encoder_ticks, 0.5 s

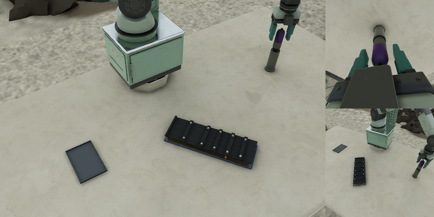R joints -65 53 -1 77 1 50 96, 255 497 170, 0 0 -100, -54 -84 0, 58. Camera 944 -500 898, -59 36 -72, 53 85 -1
1311,2646,2039,2928,2056,2616,3146,58

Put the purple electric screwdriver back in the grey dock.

1309,2579,2036,2903,2057,2710,3145,58
